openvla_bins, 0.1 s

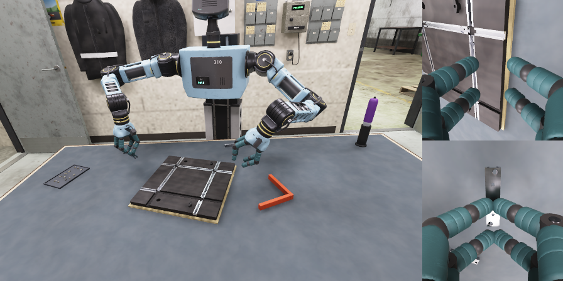R -357 45 970, 5 89 46, -67 37 -65, 0, tips 19 -6 129, 19 7 128, -19 7 128, -19 -4 128. L 108 65 814, -50 69 53, 82 57 3, 26, tips 19 21 131, 19 -21 131, -19 -21 131, -19 21 131. Base. Camera 548, -5 -89 -46

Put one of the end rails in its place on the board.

137 125 126 128 138 135 0 128 128 128 128 128 128 128 128 128 128 128 128 116 127 131 132 123 138 60 128 128 128 128 128 128 128 128 128 128 128 128 128 128 128
